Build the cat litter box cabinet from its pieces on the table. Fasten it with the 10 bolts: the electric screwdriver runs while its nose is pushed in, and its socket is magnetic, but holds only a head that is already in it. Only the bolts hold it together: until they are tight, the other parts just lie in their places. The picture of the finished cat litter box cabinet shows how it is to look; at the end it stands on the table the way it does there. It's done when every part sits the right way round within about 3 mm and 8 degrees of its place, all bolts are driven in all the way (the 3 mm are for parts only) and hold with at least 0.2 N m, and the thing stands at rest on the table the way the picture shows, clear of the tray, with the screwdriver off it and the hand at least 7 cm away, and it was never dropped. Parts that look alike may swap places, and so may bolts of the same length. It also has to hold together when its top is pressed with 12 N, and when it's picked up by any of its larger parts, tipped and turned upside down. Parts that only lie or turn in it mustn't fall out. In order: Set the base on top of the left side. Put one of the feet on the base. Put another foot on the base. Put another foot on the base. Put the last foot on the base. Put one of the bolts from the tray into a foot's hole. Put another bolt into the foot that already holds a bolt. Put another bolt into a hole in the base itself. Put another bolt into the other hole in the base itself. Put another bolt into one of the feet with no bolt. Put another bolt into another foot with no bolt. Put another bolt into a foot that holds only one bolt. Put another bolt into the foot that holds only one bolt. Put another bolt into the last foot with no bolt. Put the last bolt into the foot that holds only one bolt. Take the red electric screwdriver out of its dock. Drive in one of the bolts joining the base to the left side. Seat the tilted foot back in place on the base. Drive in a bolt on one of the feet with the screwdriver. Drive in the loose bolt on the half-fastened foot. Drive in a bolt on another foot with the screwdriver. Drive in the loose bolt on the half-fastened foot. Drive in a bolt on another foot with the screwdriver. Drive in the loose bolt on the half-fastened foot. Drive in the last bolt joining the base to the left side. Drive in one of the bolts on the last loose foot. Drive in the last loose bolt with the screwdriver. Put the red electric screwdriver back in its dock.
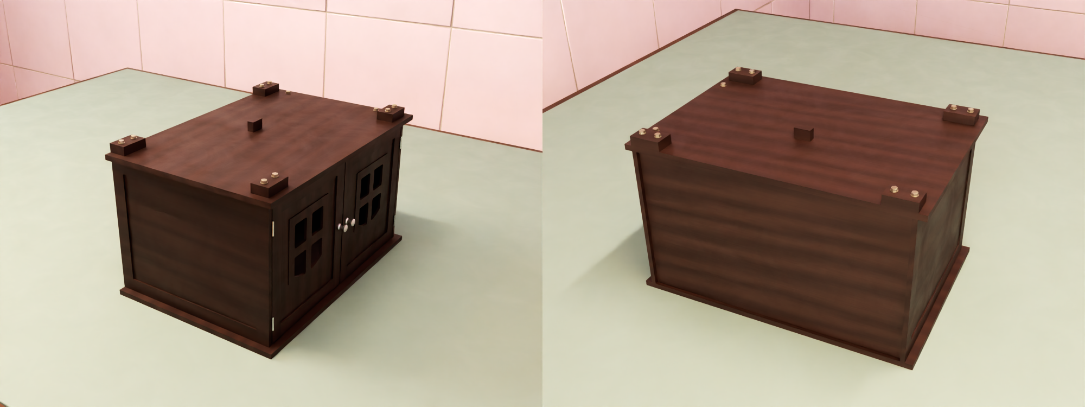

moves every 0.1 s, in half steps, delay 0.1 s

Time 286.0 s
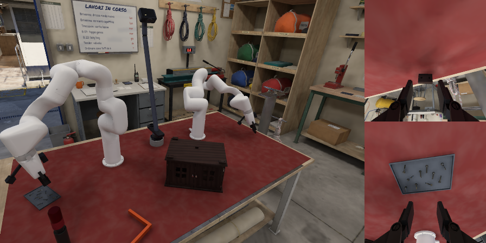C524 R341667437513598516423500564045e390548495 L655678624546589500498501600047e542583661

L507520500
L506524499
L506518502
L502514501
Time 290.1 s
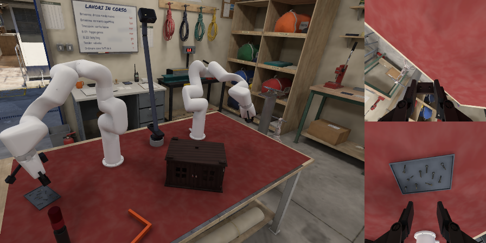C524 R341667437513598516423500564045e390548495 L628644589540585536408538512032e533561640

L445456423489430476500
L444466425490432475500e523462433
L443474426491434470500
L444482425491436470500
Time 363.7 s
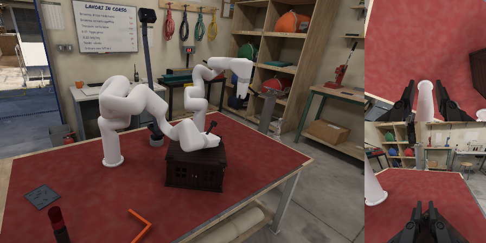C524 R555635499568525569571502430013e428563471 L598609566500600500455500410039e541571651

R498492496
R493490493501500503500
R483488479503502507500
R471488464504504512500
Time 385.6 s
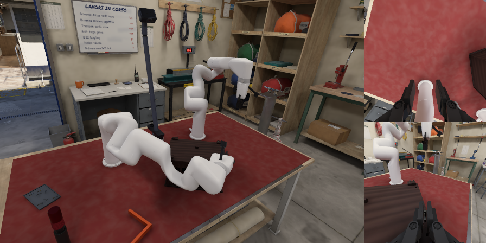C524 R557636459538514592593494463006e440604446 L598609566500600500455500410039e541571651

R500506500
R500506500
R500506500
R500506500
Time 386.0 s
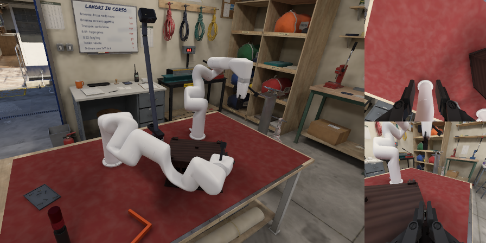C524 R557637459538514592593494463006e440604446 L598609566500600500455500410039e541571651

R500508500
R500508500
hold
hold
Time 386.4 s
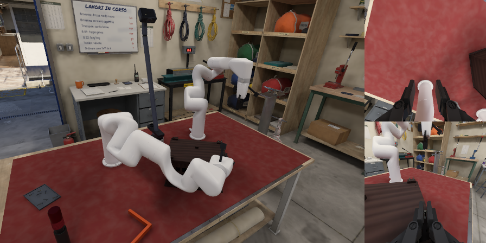C524 R557638459538514592593494463006e440605446 L598609566500600500455500410039e541571651

hold
hold
hold
hold
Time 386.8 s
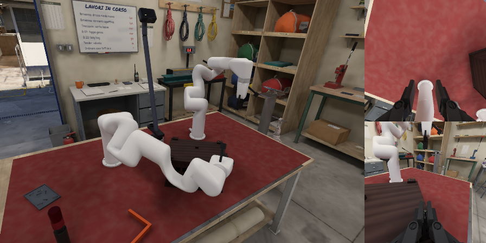C524 R557638459538514592593494463006e440605446 L598609566500600500455500410039e541571651

hold
hold
hold
hold
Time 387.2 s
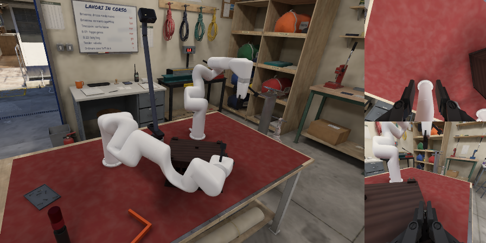C524 R557638459538514592593494463006e440605446 L598609566500600500455500410039e541571651

hold
hold
hold
hold
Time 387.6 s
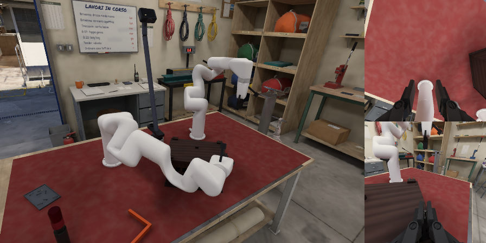C524 R557638459538514592593494463006e440605446 L598609566500600500455500410039e541571651

hold
hold
hold
hold
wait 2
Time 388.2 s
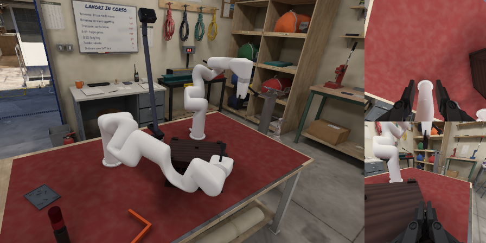C524 R557638459538514592593494463006e440605446 L598609566500600500455500410039e541571651

hold
hold
hold
hold
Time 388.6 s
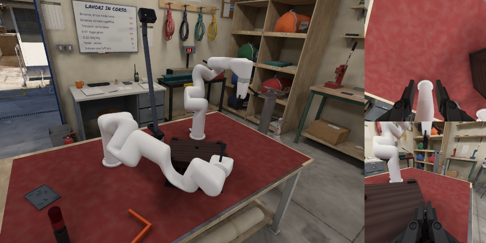C524 R557638459538514592593494463006e440605446 L598609566500600500455500410039e541571651

hold
hold
hold
hold
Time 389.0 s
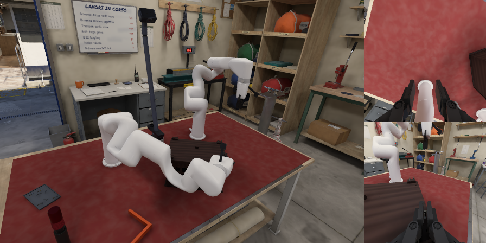C524 R557638459538514592593494463006e440605446 L598609566500600500455500410039e541571651

hold
hold
hold
hold
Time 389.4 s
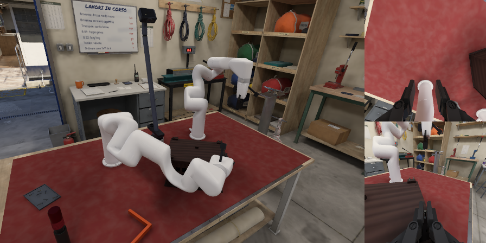C524 R557638459538514592593494463006e440605446 L598609566500600500455500410039e541571651

hold
hold
hold
hold
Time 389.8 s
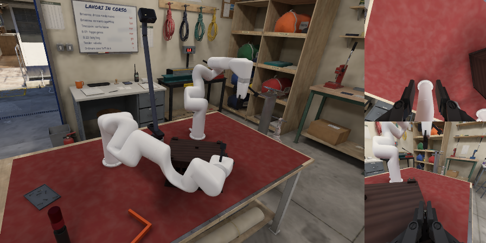C524 R557638459538514592593494463006e440605446 L598609566500600500455500410039e541571651

hold
hold
hold
hold
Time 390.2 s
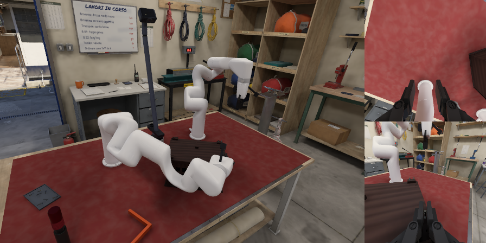C524 R557638459538514592593494463006e440605446 L598609566500600500455500410039e541571651

hold
hold
hold
hold
hold
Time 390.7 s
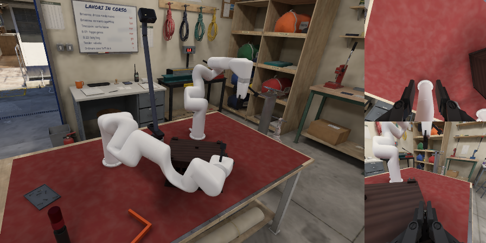C524 R557638459538514592593494463006e440605446 L598609566500600500455500410039e541571651

hold
hold
hold
hold
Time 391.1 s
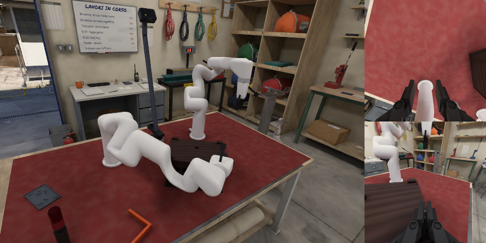C524 R557638459538514592593494463006e440605446 L598609566500600500455500410039e541571651

hold
hold
hold
R500502500
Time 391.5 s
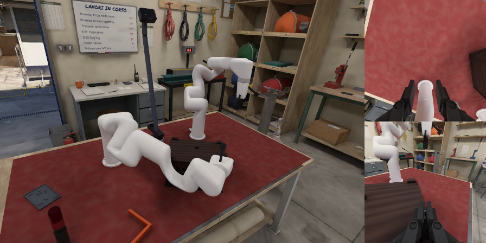C524 R557638459538514592593494463006e440605446 L598609566500600500455500410039e541571651

R500502500501500498514
R500502500503500499507
hold
hold
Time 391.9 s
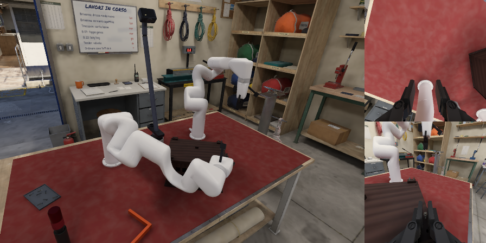C524 R557639459537512592593495463013e440605446 L598609566500600500455500410039e541571651

R499498497
R499496497
R498492496499500502500
R496486492
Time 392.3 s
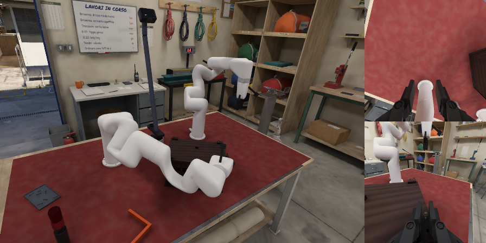C524 R557638458538512592593495463013e440605446 L598609566500600500455500410039e541571651

R486478481498502506500
R475468469499502516500
R460458455498504525500
R444458446498504532500
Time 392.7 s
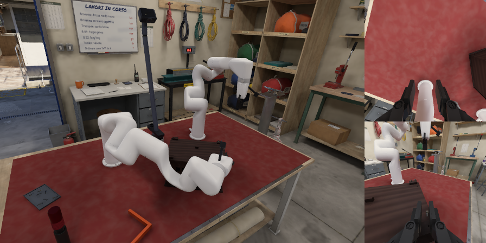C524 R553633454538516591592501462013e437600446 L598609566500600500455500410039e541571651

R428460435497506537500
R417466438498508539500
R411474446500508540500
R409484449498508539500
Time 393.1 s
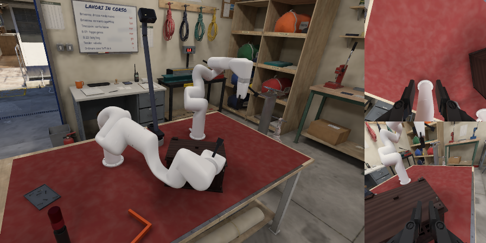C524 R538625442537527589587525457013e427590445 L598609566500600500455500410039e541571651

R406492454498508539500
R401494454498510539500
R398498452498512539500
R401498454498514539500
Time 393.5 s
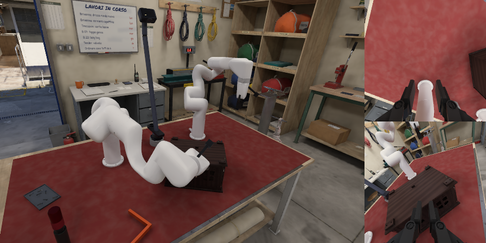C524 R518623432535538586573547450013e417580447 L598609566500600500455500410039e541571651

R400498455495514540500
R398498454495516540500
R403498455497516537500
R403500455496516536500
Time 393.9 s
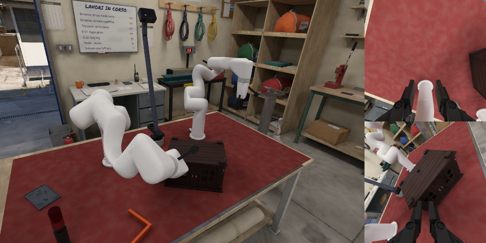C524 R498623422532550581551563441013e410573451 L598609566500600500455500410039e541571651

R402502459496516536500
R400498463496518536500
R396500462496522536500
R398500466494522534500
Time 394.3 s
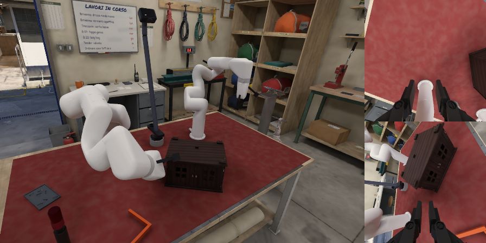C524 R477623414529559575525571434013e404568455 L598609566500600500455500410039e541571651

R400500470494520534500
R397500470495522533500
R400500474495522530500
R394496475493524532500
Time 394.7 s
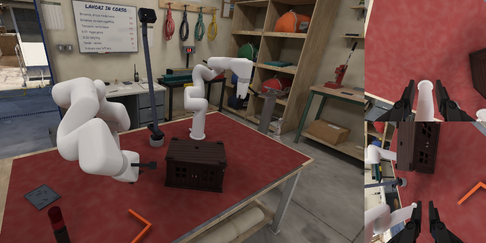C524 R456623408526569568497571430013e400563460 L598609566500600500455500410039e541571651

R391498483492526533500
R386502487492528533500
R386502491492528531500
R387506497492528531500
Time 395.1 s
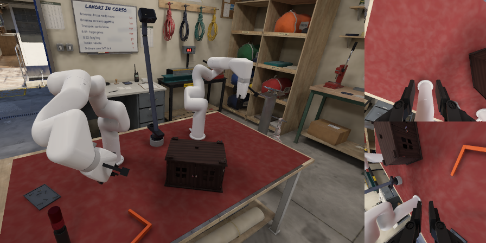C524 R433623404521577560468563430013e397558467 L598609566500600500455500410039e541571651

R389502501490530529500
R400498506491528525500
R397500511491528525500
R396498513491528525500
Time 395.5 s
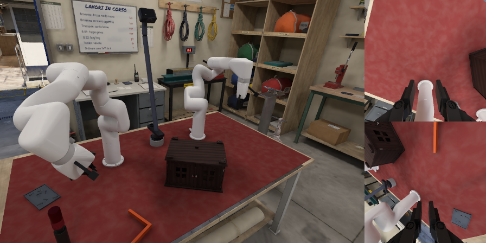C524 R410623405518584551443551436013e395553477 L598609566500600500455500410039e541571651

R392502518491530525500
R389504523489532524500
R392504525487534523500
R396506527487532523500
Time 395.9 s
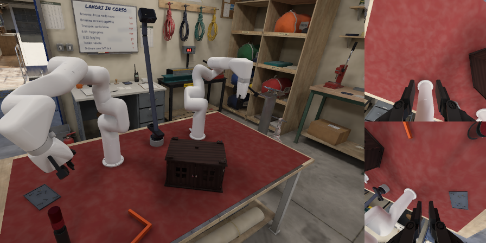C524 R388624409513590541422535448013e394550487 L598609566500600500455500410039e541571651

R399510529488532521500
R396514530488534521500
R397520528488534518500
R399530529486534517500
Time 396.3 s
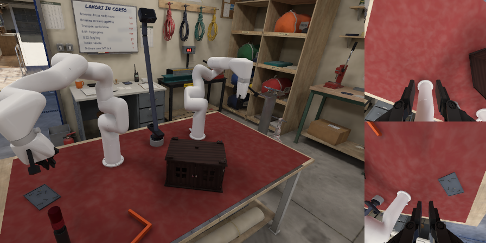C524 R367626414508595531408519467013e395548495 L598609566500600500455500410039e541571651

R402540531485536519500
R411552532483536518500
R422564530485536516500
R435574526486536514500
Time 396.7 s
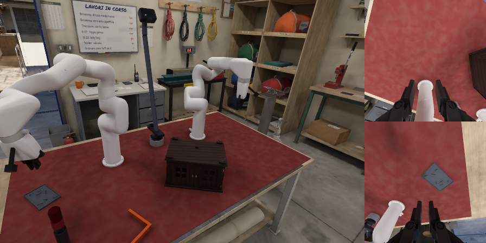C524 R347635421504598520401506490013e395547499 L598609566500600500455500410039e541571651

R448582521484534513500
R454596522482536512500
R463602523482536512500
R470606523483536511500
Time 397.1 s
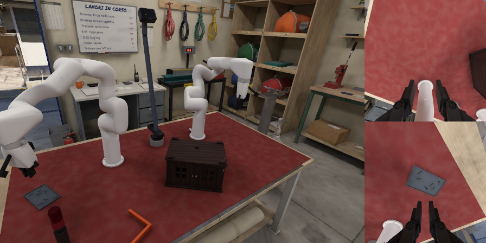C524 R336652426499600509401497516013e393548499 L598609566500600500455500410039e541571651

R477604521482534509500
R482598517483532508500
R486586514487526506500
R490566508489518505500
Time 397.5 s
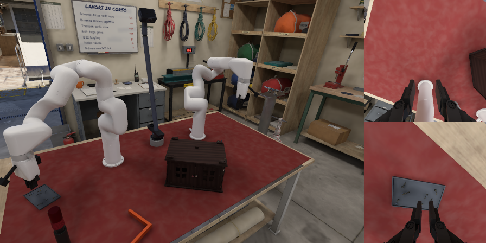C524 R331673430494600499408495540013e388549492 L598609566500600500455500410039e541571651

R494542501493510503500
R498526499
R499512497
hold
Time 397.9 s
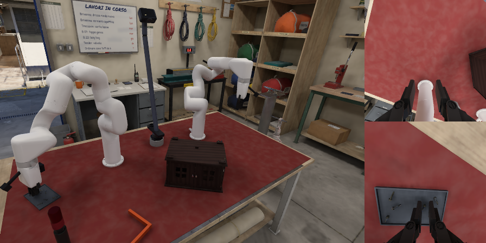C524 R330681431493600496411496546013e385550488 L598609566500600500455500410039e541571651

hold
hold
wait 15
R500500500499500502497
hold
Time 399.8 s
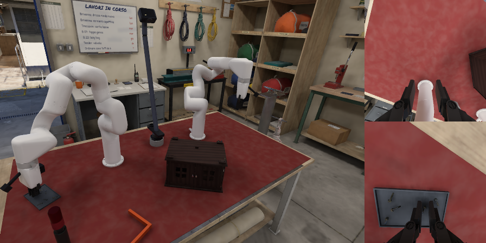C524 R330681431493600496411495546013e385550488 L598609566500600500455500410039e541571651

R500502500
R500504500500498500500
R501506498
R501508498
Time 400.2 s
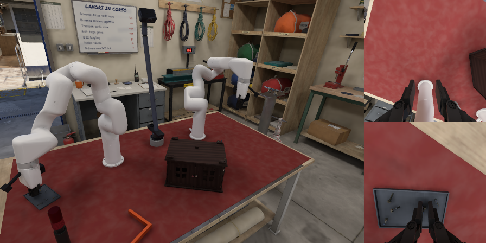C524 R330682431492600495411495545010e385551488 L598609566500600500455500410039e541571651

R500510500e488504497
R501512503
R500510500
hold
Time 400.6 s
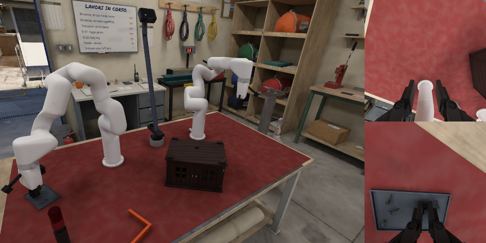C524 R330684431492600496411495545010e383551487 L598609566500600500455500410039e541571651

R500502500
hold
hold
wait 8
R500502500501500498490
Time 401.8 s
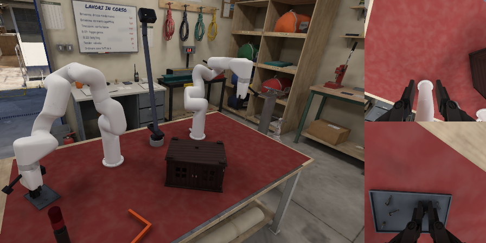C524 R330684430492600495411495545010e383551487 L598609566500600500455500410039e541571651

hold
hold
hold
hold
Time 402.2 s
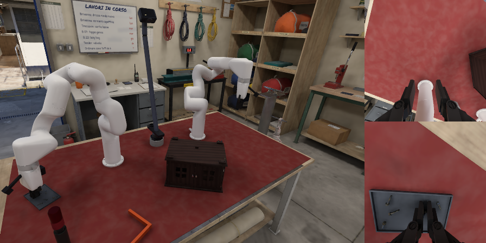C524 R330684430493600496411496545006e383551487 L598609566500600500455500410039e541571651

hold
hold
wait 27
R498498499
R501492498
